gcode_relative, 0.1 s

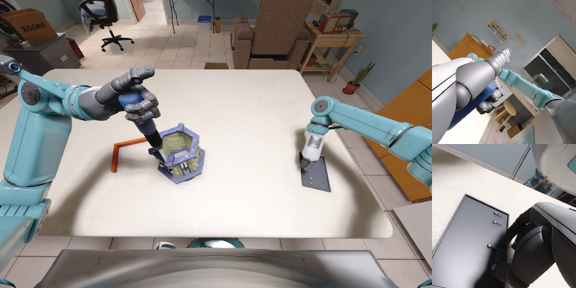R 427 -351 10, -8 -13 -99, -86 51 0, 4, tips 17 33 106, 18 61 108, 6 43 74. L 319 112 358, -77 -63 0, -63 77 1, 0, tips 66 -95 80, 22 -45 79, 5 -39 75. Base. Head 0 55. Camera 167 0 523, 57 0 -82, 0 -100 0

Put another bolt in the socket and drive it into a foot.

T1 G91 G1 X0.0 Y0.0 Z0.0 A0.0 B0.0 C0.0 S4.1
T2 G91 G1 X0.0 Y0.0 Z-0.9
